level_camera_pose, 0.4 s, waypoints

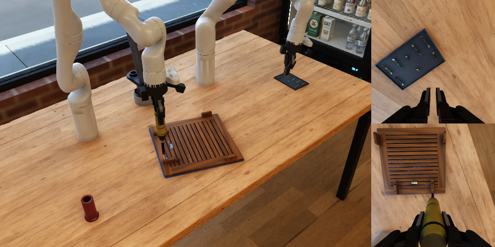R -121 774 1062, 1 100 -1, 24 -1 -97, 33. L 451 922 1606, -15 98 -13, -1 -13 -99, 11. Camera 1770, -2 61 80, 100 4 0
R470693516501600499524499403033 L613730652485598487499487401011

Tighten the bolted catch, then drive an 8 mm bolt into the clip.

R470693516501600499524499403023 L619734658493600493527495404011
